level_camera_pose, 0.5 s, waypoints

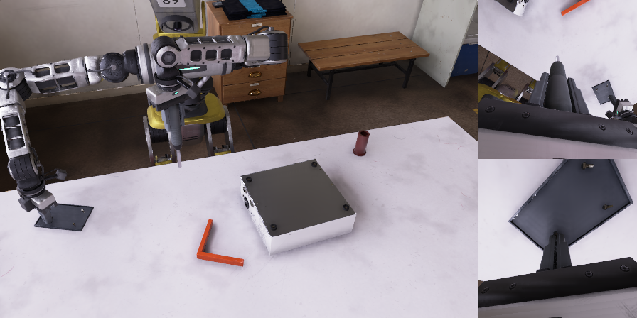R -578 935 816, 0 100 1, 82 0 -58, 2. L -173 640 897, 0 100 1, -77 0 -64, 30. Base. Camera 1710, 0 65 76, 100 0 0
R355734454500600501582500442002 L457660474500600501423500436030 B500500500

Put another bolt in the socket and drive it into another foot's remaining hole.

R395723461543585530571489430000 L457660474500600501423500436000
